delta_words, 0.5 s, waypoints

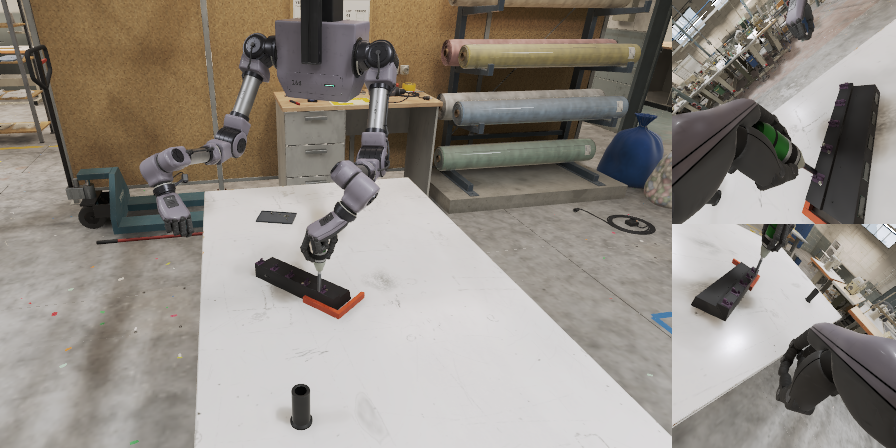R -453 688 1260, 0 100 1, 64 1 -77, 0, tips 15 41 108, 21 50 109, 5 44 70, -11 41 62, -27 38 56. L -33 659 1114, -3 100 1, 98 3 21, 29, tips 14 -24 124, 22 -68 125, 5 -68 125, -12 -43 56, -28 -40 51. Base. Camera 831, 1 45 89, 100 -2 0

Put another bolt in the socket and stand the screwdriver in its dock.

R right 0 open 1t500501500i500499500m500500500r500500500l500500500 L left 1 up 1 tipright 1 close 15t505462485i500518494m499519492r500500500l500500500
